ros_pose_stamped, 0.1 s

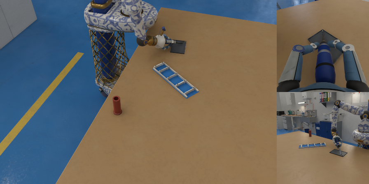R 378 -116 49, 56 72 -41, 55 -70 -46, 20, tips 0 -17 145, 21 10 146, -10 9 145. Base. Camera 667 -1580 1056, -24 67 -71, 94 33 -1
pose: {position: {x: 0.3780, y: -0.1155, z: 0.0490}, orientation: {x: -0.824, y: -0.157, z: -0.410, w: 0.357}}
gripper: {position: 0.0201}
thumb: {thumb_x: 0.0000, thumb_y: -0.0172, thumb_z: 0.1455}
index: {index_x: 0.0209, index_y: 0.0102, index_z: 0.1457}
middle: {middle_x: -0.0102, middle_y: 0.0092, middle_z: 0.1451}
base: {forward: 0.0000, left: 0.0000, turn_left: 0.000}

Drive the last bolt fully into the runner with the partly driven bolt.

pose: {position: {x: 0.3778, y: -0.1156, z: 0.0494}, orientation: {x: -0.825, y: -0.157, z: -0.410, w: 0.357}}
gripper: {position: 0.0178}
thumb: {thumb_x: 0.0020, thumb_y: 0.0118, thumb_z: 0.1275}
index: {index_x: -0.0151, index_y: -0.0118, index_z: 0.1168}
middle: {middle_x: 0.0168, middle_y: -0.0108, middle_z: 0.1211}
base: {forward: 0.0000, left: 0.0001, turn_left: 0.000}
